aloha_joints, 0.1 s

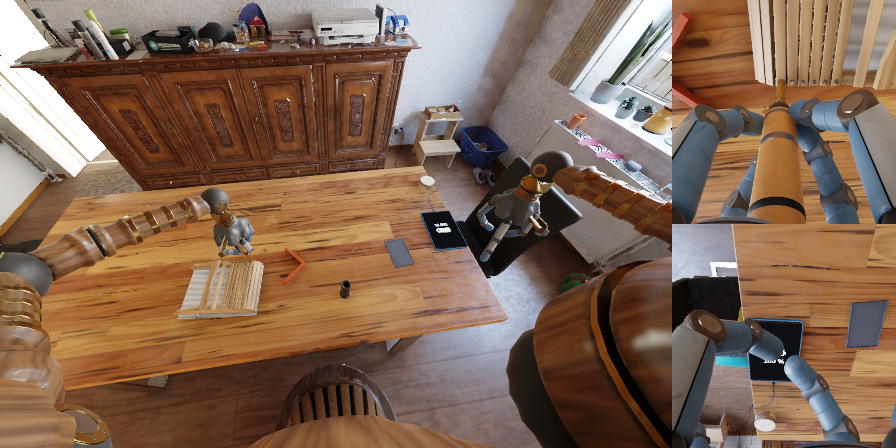R joints 92 83 -101 104 80 -81 -32, 518 -632 318, 0 -1 -100, 70 71 0, 9, tips 0 -15 163, 146 0 158, 0 14 163, -146 0 158. L joints 53 73 -109 96 70 -73 -2, 669 287 177, 2 0 -100, -63 78 -1, 17, tips 0 21 177, 19 -18 176, -12 -16 175, -14 11 176. Torso joints 514. Base. Camera 111 -12 991, 61 -9 -79, -14 -99 0
[0.920, 1.278, -1.897, 1.667, 1.214, -1.274, -0.042, 0.09, 0.000, 0.021, 0.177, 0.019, -0.018, 0.176, -0.012, -0.016, 0.175, -0.014, 0.011, 0.176, 1.603, 1.452, -1.755, 1.817, 1.403, -1.415, -0.552, 0.05, 0.000, -0.015, 0.163, 0.146, 0.000, 0.158, 0.000, 0.014, 0.163, -0.146, 0.000, 0.158, 0.514, 0.000, 0.000, 0.000]

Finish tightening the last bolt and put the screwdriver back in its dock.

[0.919, 1.276, -1.894, 1.661, 1.229, -1.277, -0.051, 0.01, 0.002, 0.011, 0.172, 0.002, -0.009, 0.167, -0.006, -0.004, 0.168, -0.002, 0.007, 0.169, 1.603, 1.452, -1.755, 1.817, 1.403, -1.415, -0.552, 0.05, 0.000, -0.015, 0.163, 0.145, 0.000, 0.158, 0.000, 0.015, 0.163, -0.146, 0.000, 0.158, 0.514, 0.000, 0.000, 0.000]
